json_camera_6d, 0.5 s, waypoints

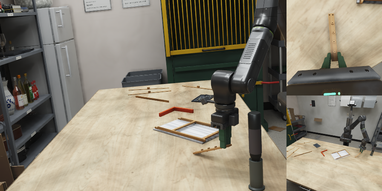R 290 169 1228, 7 96 26, 68 -24 69, 21. Base. Camera 1312, -11 -97 -24
{"arm": {"position": [0.290, 0.169, 1.228], "rotation": [-0.728, -0.127, 0.673, 0.682, -0.238, 0.692], "gripper": 0.021}, "base": [0.000, 0.000, 0.000]}

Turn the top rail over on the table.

{"arm": {"position": [0.275, 0.100, 1.210], "rotation": [-0.525, 0.421, 0.740, 0.729, -0.226, 0.646], "gripper": 0.020}, "base": [0.000, 0.000, 0.000]}
